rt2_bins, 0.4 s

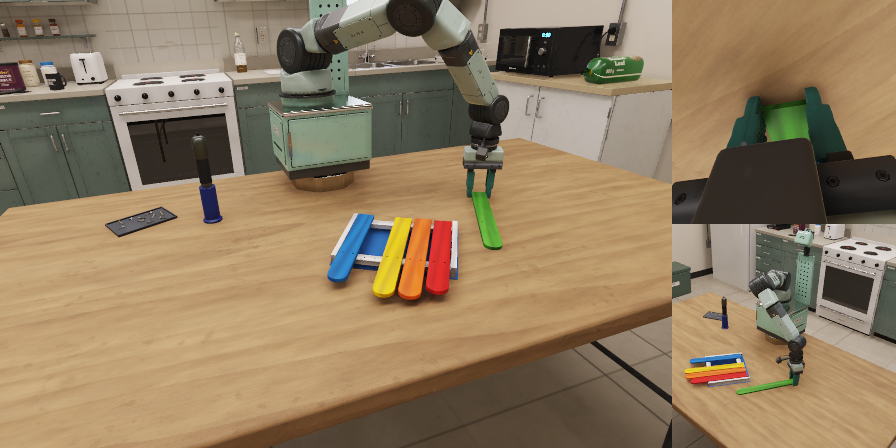R 302 353 13, 0 0 -100, 50 87 0, 38. Camera 1168 -337 431, -86 28 -43, 32 95 -4

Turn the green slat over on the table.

0 128 127 128 128 128 128 123
